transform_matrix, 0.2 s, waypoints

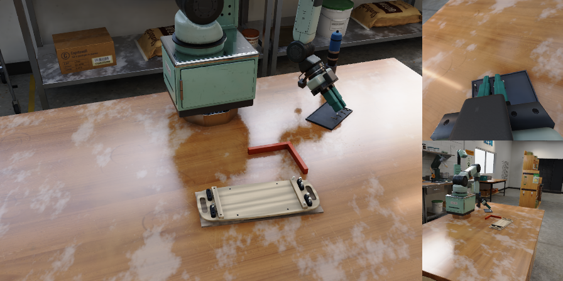R 159 397 800, 66 38 -65, 50 -87 0, 12. Camera 1178 -361 1541, -77 24 -59, 30 95 0
matrix: 0.559 0.501 0.660 0.159 0.325 -0.865 0.382 0.397 0.763 0.001 -0.647 0.800; gripper: 0.012

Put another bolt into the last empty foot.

matrix: 0.557 0.503 0.661 0.159 0.324 -0.864 0.385 0.398 0.765 -0.001 -0.644 0.795
